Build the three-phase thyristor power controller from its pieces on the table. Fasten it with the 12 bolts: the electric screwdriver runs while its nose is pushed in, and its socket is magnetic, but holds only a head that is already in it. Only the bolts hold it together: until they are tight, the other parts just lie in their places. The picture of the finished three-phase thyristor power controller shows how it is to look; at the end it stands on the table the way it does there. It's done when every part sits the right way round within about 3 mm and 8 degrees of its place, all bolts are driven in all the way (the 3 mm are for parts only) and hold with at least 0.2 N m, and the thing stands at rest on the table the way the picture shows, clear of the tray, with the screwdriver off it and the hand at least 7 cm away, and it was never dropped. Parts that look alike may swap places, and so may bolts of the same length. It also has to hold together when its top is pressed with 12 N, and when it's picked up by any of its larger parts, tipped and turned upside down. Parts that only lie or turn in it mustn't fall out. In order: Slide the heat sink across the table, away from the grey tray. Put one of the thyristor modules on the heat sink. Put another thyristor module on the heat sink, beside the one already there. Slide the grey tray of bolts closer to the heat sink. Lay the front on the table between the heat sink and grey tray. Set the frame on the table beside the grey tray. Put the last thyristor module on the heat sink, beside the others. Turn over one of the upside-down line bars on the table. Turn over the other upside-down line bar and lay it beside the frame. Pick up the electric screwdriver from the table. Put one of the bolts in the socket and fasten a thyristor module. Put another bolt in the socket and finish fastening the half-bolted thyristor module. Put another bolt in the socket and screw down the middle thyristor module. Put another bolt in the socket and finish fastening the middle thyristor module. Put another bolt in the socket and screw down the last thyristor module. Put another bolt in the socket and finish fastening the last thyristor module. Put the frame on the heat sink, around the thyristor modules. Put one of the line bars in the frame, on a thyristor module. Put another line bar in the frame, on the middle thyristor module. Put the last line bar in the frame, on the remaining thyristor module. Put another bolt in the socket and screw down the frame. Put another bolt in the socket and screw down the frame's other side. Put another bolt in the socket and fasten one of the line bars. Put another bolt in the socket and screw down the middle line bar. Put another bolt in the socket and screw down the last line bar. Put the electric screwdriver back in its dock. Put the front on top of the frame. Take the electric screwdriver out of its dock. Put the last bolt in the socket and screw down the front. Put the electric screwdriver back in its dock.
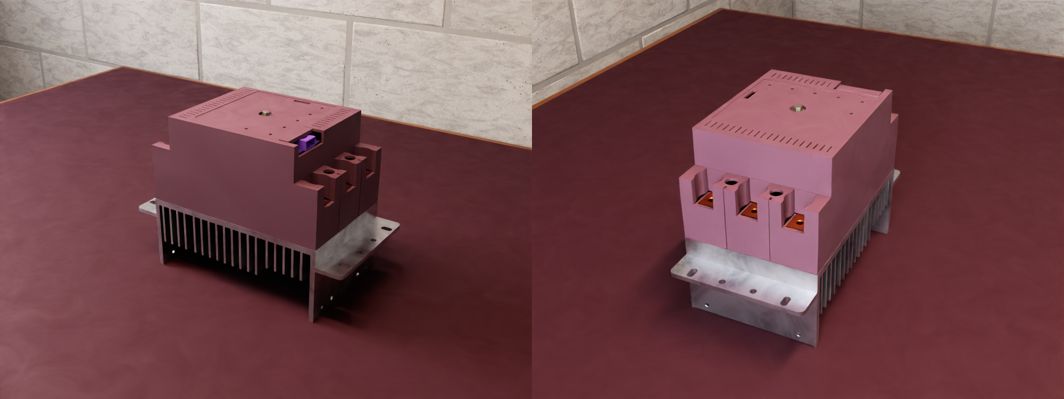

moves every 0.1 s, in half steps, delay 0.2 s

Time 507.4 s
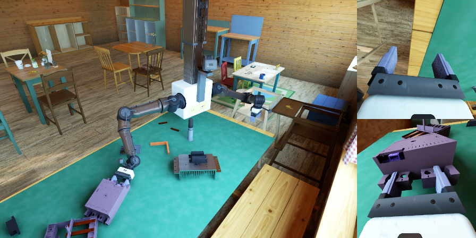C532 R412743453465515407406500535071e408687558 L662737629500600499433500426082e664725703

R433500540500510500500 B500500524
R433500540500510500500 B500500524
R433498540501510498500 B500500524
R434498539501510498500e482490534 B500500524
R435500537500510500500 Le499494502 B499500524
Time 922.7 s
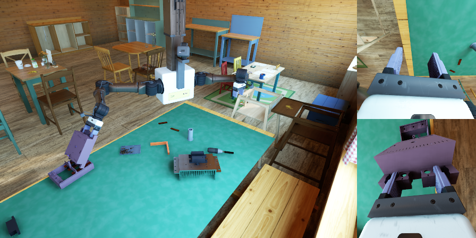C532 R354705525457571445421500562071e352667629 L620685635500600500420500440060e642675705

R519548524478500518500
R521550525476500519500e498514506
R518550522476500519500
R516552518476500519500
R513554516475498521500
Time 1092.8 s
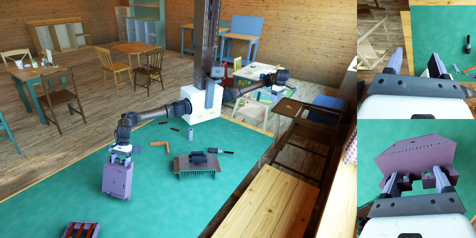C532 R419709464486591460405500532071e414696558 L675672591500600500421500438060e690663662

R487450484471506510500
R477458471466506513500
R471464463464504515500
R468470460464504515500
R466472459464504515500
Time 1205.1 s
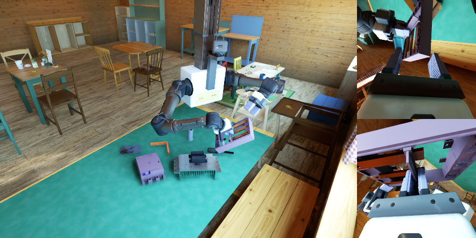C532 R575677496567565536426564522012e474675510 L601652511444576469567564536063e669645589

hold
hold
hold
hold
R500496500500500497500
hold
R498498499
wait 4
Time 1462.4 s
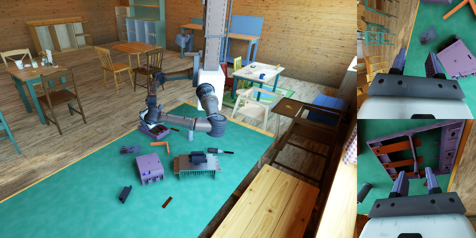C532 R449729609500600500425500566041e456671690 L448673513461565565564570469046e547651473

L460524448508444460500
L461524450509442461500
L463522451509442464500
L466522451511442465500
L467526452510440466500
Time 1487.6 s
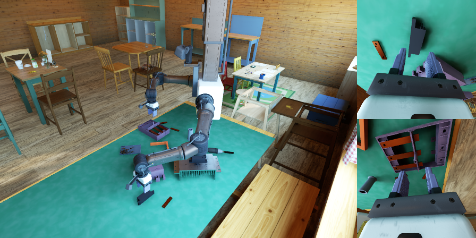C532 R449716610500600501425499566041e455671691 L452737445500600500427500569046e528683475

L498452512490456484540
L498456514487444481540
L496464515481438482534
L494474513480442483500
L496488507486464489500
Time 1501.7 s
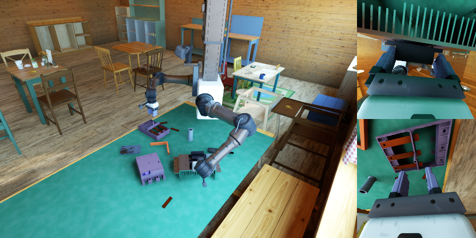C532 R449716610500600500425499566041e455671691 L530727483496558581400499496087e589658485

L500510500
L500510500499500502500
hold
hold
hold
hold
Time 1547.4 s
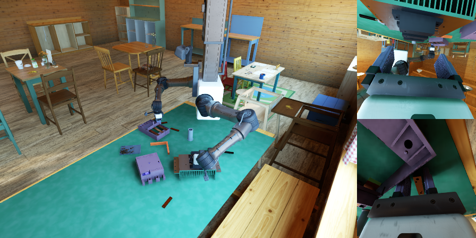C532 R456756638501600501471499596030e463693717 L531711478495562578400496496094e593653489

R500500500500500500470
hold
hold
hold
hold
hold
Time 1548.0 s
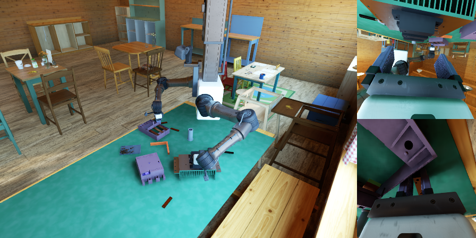C532 R456756638501600501471499596020e463694717 L531711478495562578400496496094e593653489

R500494500
R500472500
R498444499
R497418497
R498414499
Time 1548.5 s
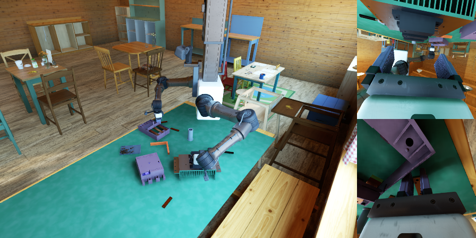C532 R456752638501600501471499596018e463693718 L531711478495562578400496496094e593653489

R500442500
hold
L500500500
hold
R498500499
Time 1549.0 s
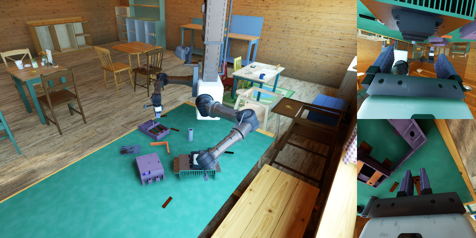C532 R456738638501600501471499596018e462684719 L531711478495562578400496496094e593653489

hold
hold
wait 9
R500494500e500488500 L500494500
R500482500 L500482500
R500464500e500462500 L500466500e500468500
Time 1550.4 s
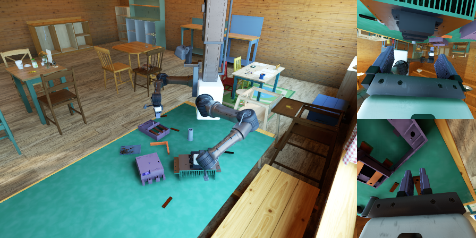C532 R456738637501600501471499596018e462684718 L531711478495562578400496496094e593653489

R500452500e500450500 L500452500e500454500
R498440499e500438500 L500442500e500440500
R500444500e500442500 L500444500e500440497
R500446500e500444500 L500446500e501444498
R500456500 L500456500e503454497
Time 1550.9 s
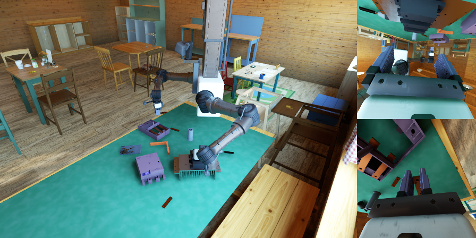C532 R456728637501600501471499596018e461674718 L531701478495562578400496496094e593643489

R500470500 L500470500
Le501486496
hold
hold
hold
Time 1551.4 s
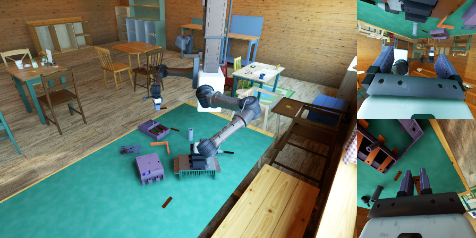C532 R456719637501600501471499596018e461664718 L531691478495562578400496496094e593634489

R500496500
hold
hold
hold
hold
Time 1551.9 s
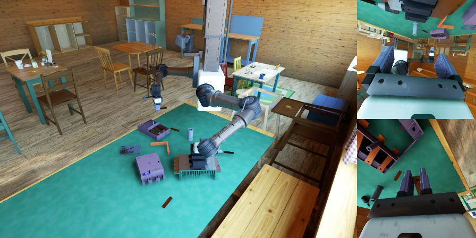C532 R456719637501600501471499596018e461663718 L531691478495562578400496496094e593633489

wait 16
L499500502500502500460
R491498490496500507500 L485496503500504500460
R479496478492500516500 L464492506500506497460
R464492462487502525500 L435488509499510494500
R456490450482502532500 L416488514501514493460
R454490443478500536500 L408494520502516491460
R456488440475500536500 L407498527503516490467
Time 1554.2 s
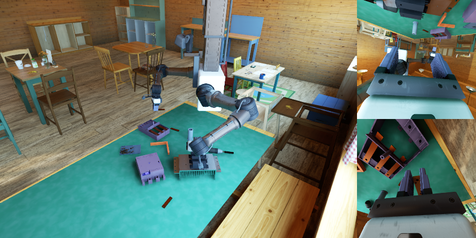C532 R452718633490599496471501596018e461663716 L524690479500562578400498501076e588634486

R460486441475498536500 L409504534505516491500
R465484439473498535500 L410508540504514493500
R471484435472496537500 L413510545505512494500
R477484431471494535500 L418512552506512492500
R484480432472492534500 L423516555508512494500
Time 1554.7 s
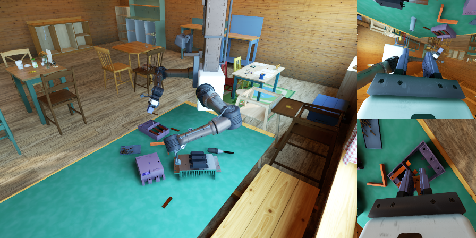C532 R440715616457586473468513594018e459666711 L497690488517559579402507517034e566640477

R487478434470490533500 L426520558508512494500
R494476435470488533500 L431524565511512493500
R500476435470488533500 L434526570511510493500
R507476435470486533500 L437528575511508493500
R513478438472486531500 L441528578514508493500
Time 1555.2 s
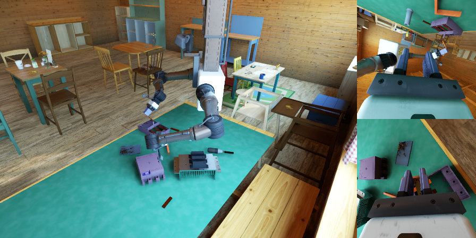C532 R436710600439564452456524587018e459674704 L479694501529552580404511527034e545653473

R521480440472484531500 L445530579515508492500
R528482445472482531500 L449532580516506493500e428542518
R535484446473480530500e521564478 L455532582516506493500
R542486446473480530500 L458534585518506491500e434542523
R548490449476480529500 L464536584519504490500
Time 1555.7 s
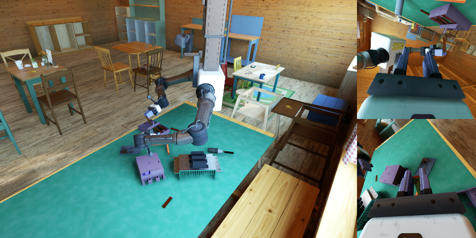C532 R441704583435527429436530571018e461687697 L463703524539538584408514537034e525666476

R551490454479480529500 L468532580519502490500
R537496468486486520500 L481526554513502490500
R517500486494494508500 L492512522505500497500
L499500502
hold
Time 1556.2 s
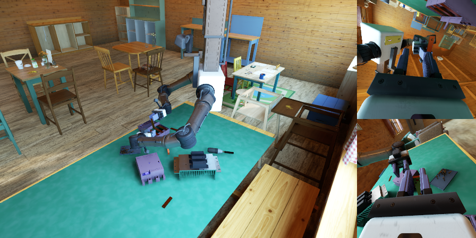C532 R451702572443500418420525555018e467702691 L455711543545522587411516542034e510677482

hold
R500500503499500502500
R516502490494494508500 L500508518504500498500
R537506474487486518500 L500518544507502495500
R546508470485484521500 L505518554507502495500
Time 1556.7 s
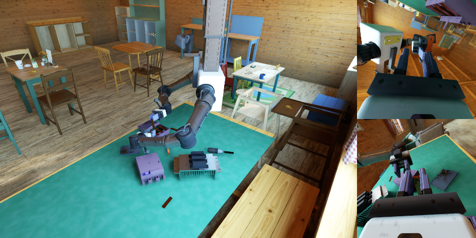C532 R451702572444499417420525554018e467703691 L455710543544522587410515542034e510677482

R542510478487486518500 L510510545
R526508485494492511500 L509504523
hold
hold
hold
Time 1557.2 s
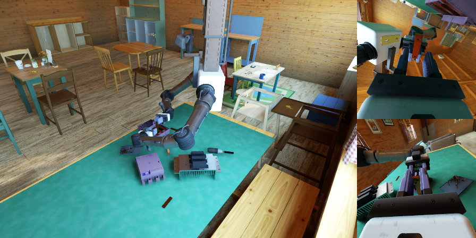C532 R461704565454483413411517543018e474713688 L457714553545518587411516543034e508680484

hold
L500500500
hold
hold
hold
hold
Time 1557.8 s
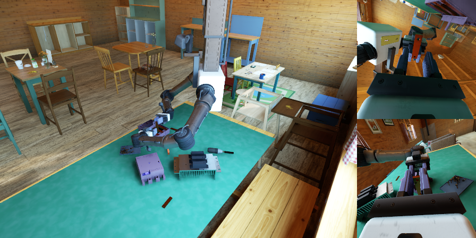C532 R460704565454483413411517543018e474713688 L456714553545518587411516543034e508680484

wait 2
L502500501
L505502512
L512506523
L517510535498502499500
L520510542
L516508540
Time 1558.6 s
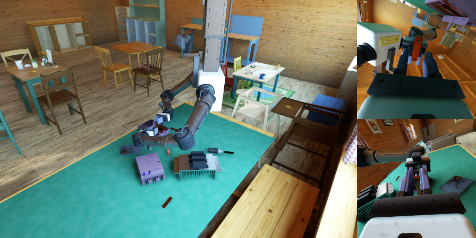C532 R460704565454483413411517543018e474713688 L458714556545518587411516543034e508681484

L513504529
L507502514
hold
hold
L500500500500502500466
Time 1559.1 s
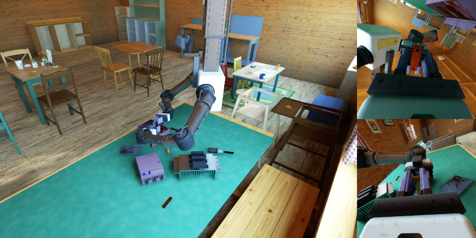C532 R460704566454483413411517543018e474713688 L461716563546518587412517544034e508682485

hold
L500500500500500500500
hold
hold
hold
hold
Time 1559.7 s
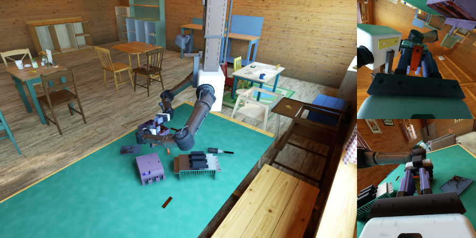C532 R460704566454483413411517543018e474713688 L461716563547518587412517544033e508682485

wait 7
R502500501500500500515
R502500501498498499512
R503500503
R510504516
R519510534
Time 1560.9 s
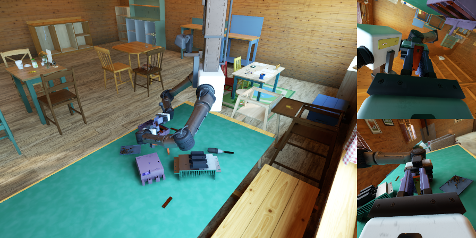C532 R460704566454483413412517543018e474714688 L461716563547518587412517544018e508682485

R528514554
R534514562e521508559
R528512554
R518508538
R509504520
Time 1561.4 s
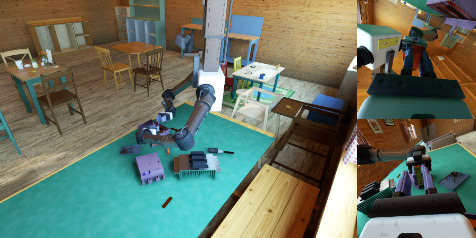C532 R466706576455483412411518543030e477716697 L461716563547518587412517544018e508682485

hold
hold
hold
hold
hold
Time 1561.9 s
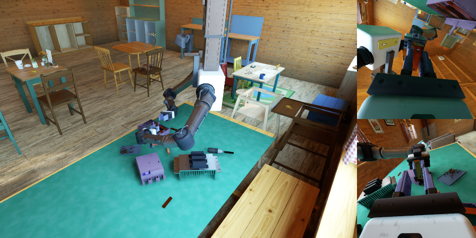C532 R468707581455483412411518542030e479716703 L461716563547518587412517544018e508682485

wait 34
R497500503500502500500 L502490504502504507500
R493496512500504503500 L505474512507512519500
R486494523500506503500 L511456525513522534500
R482492532500508500500 L516444534519530547500
R481492536500510500500 L519440537522534552500
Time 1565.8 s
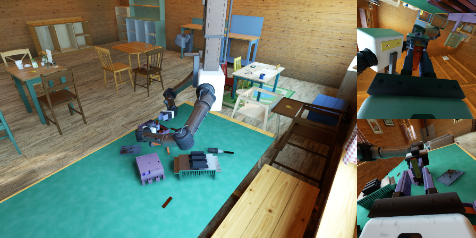C532 R468707582454483413412517544030e479716704 L462714564549519585413510547018e507682485

R479492537500510500500 L520448535523536553500
R479492537499510502500 L522458533526538553500
R479492537499510502500 L520466532528538551500e470500517
R481492539500510500500 L517474532529540550500
R479494537498510499500e503490528 L516478531530540548500
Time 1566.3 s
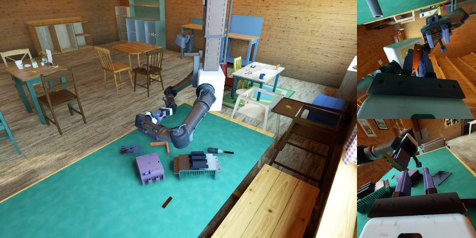C532 R462705592446482418416517551030e481715711 L467699574563531572441458569018e502681488

R481494539498510499500 L516480531530542546500
R482492540500510500500 L513484531531542544500
R480492540499510502500 L513488531531544544500
R478492539499510502500 L514492530532544542500
R478492539500510500500 L513494529534544541500
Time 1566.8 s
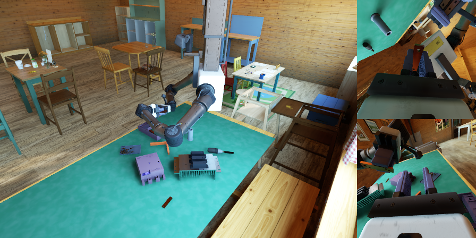C532 R458703601440482422420517558030e482712719 L471694582571541557488427567018e493683495

R478492539500510500500 L511496527535546539500
R478494539500510500500 L508498528533546538500e467510537
R478494539500510500500 L507502529533548535500
R479492537500510500500 L507504529533550535500
R478494536500510500500 L508506528534550534500
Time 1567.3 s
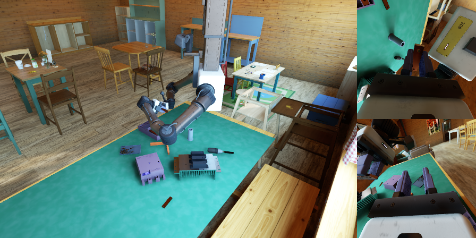C532 R451701613432482429426517566030e485710727 L474693590574554540545416531018e484688504

R479496537500510500500 L508506528536550532500
R481496539500510500500 L505508528534552531500e470494533
R484494538500510500500 L504512529533552530500e467474527
R482492537499510502500 L505514528533552530500e471476525
R479492537499512502500 L505516528534554528500e474484528
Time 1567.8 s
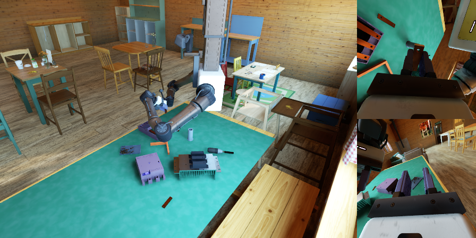C532 R446699623426482435433517572030e488708734 L476695598571566525571433478018e476691515

R479492537500512500500 L503520528532556527500e473482530
R479492537500510500500e505480522 L500522528531556526500e474476528
R478492539500510500500 L499524530531558526500e476486532
R481492539500510500500 L500524531532558524500e478488533
R482494540500510500500 L503528531531558523500e479490535
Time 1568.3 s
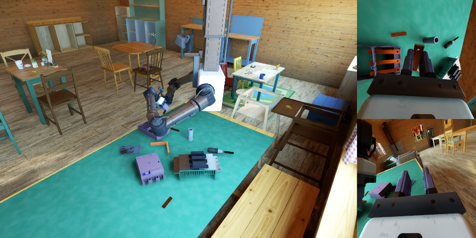C532 R441697633420481442440517578030e490704740 L477700605562577512559463428018e469685522

R481494539500510500500 L503530531529560521500
R481494539500510500500 L500532531526560522500e482498537
R481494539500510500500 L499534533526560522500e482488534
R481492539500510500500 L498534534525562520500
R481492539500510500500 L498538534523564519500
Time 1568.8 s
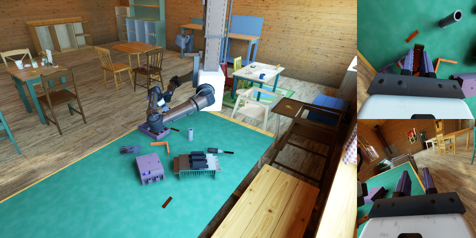C532 R436696643416481450447517583030e493701745 L477708614549587503515494401018e464684532

R480492540501510498500 L500540534523562519500
R480492540501510498500 L502542535523562519500
R478494539500510500500 L500542534520564519500
R478496539500510500500 L499544536519564518500
R480496540500510500500 L499548538517566520500
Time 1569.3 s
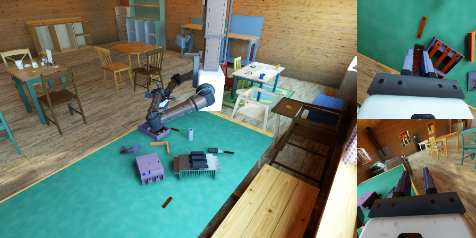C532 R431693653411482458455517588030e496697751 L477718623533594498458512410018e461687542

R482492540500510500500 L501552540516566518500e495510537
R485492540498510499500 L500558541515566520500
R484492538500510500500 L498568540515566520500
R482494537500510500500 L500578541513564519500
R481492539500510500500e507480514 L501582537509558518500
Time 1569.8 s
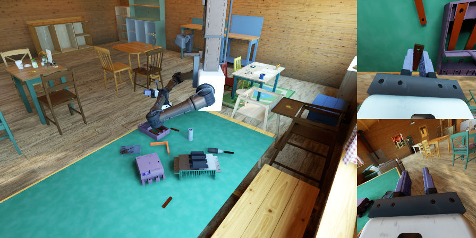C532 R426692664408482466463517591030e499694755 L477733633514599497413511452018e460690552

R480492540501510498500 L503578528507548514500
R478494539501510498500 L502566517505532509500
R478496536500510500500 L501550508503514505500
R482494532500510500500 L502534501
R485494527500508500500 L500520500
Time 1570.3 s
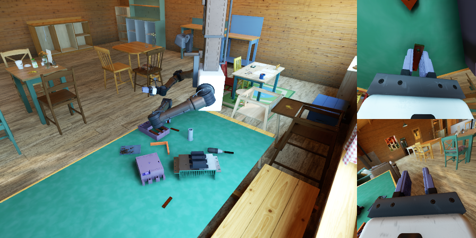C532 R420690674405483474471517594030e502690758 L477752640501600500400501493018e462696560

R491496521 L500510500
R495500509500502500500 L500504500
hold
R501500498
hold
